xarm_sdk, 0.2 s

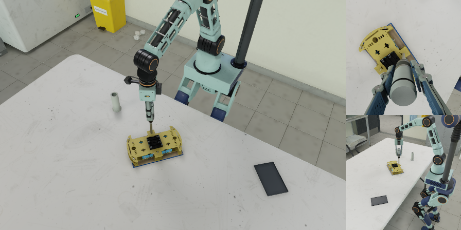R 506 -42 960, -1 1 -100, -87 -50 0, 34. Base. Camera 1087 396 1830, -55 -31 -77, -52 85 3
arm.set_servo_cartesian([506.1, -41.8, 960.4, 179.9, 0.7, -59.9])
arm.set_gripper_position(211)
base.move(0.0, 0.0, 0.0)

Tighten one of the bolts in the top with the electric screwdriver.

arm.set_servo_cartesian([507.1, -40.0, 956.4, 180.0, 0.1, -60.0])
arm.set_gripper_position(122)
base.move(0.0, 0.1, 0.0)
